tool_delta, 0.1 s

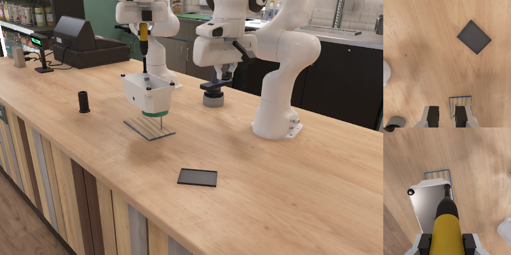R -181 191 1296, 0 100 -1, 88 0 48, 32. L 102 247 912, 0 100 0, -85 0 -53, 17. Camera 547, 1 42 91, 100 -2 0

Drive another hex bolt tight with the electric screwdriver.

R501501504500500500468 L500500500
